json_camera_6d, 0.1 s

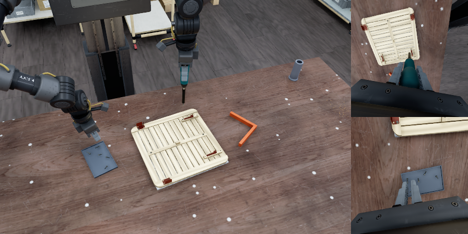R -308 75 1176, 16 61 77, 54 60 -59, 10. L 32 -157 1108, -1 67 74, 0 -74 67, 34. Base. Camera 1007, 1 -67 -74
{"right": {"position": [-0.308, 0.075, 1.176], "rotation": [0.828, -0.512, 0.228, 0.536, 0.604, -0.590], "gripper": 0.010}, "left": {"position": [0.032, -0.157, 1.108], "rotation": [-1.000, -0.006, -0.011, -0.003, -0.742, 0.670], "gripper": 0.034}, "base": [0.000, 0.000, 0.000]}

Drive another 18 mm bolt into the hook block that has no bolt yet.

{"right": {"position": [-0.319, 0.091, 1.201], "rotation": [0.832, -0.393, 0.391, 0.554, 0.614, -0.562], "gripper": 0.010}, "left": {"position": [0.073, -0.154, 1.149], "rotation": [-0.993, 0.078, -0.087, -0.117, -0.738, 0.665], "gripper": 0.000}, "base": [0.000, 0.000, 0.000]}
